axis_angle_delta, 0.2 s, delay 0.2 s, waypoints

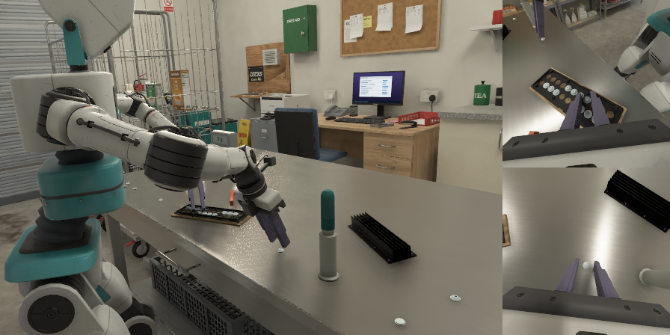R 504 -209 36, 40 15 -91, 35 -94 0, 36. L 357 148 31, -6 -70 -71, -100 8 1, 22. Base. Camera 165 -1086 472, 29 92 -25, 95 -31 -6

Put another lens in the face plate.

right position: 0.6 0.2 -1.0; rotation: -0.66 -0.30 -0.69 0.6
left position: 0.0 -0.1 0.0; rotation: -0.55 -0.83 0.03 0.5; gripper: 2.2
base: 0.1 0.0 0.0
